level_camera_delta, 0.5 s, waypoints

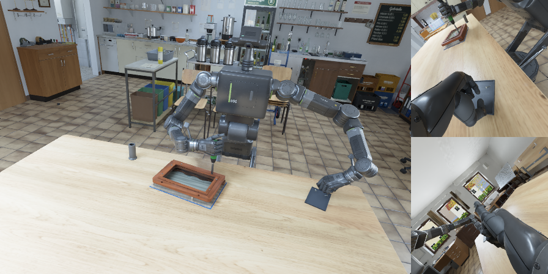R 142 553 1061, 92 -5 40, 38 -18 -91, 0, tips 66 95 79, 22 37 66, 5 33 62, -11 31 61, -27 35 68. L 651 748 970, 2 98 20, 100 0 -9, 4, tips 18 -33 107, 18 -61 108, 6 -43 74, -10 -40 66, -22 -39 60. Base. Camera 779, 3 45 89, 100 -7 0

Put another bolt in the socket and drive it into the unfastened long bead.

R500504500502500499500t499501500i500501496m500504494r499503495l501501496 L487494510498457500499t500500501i500500500m500500500r500500500l500500500 B500500500
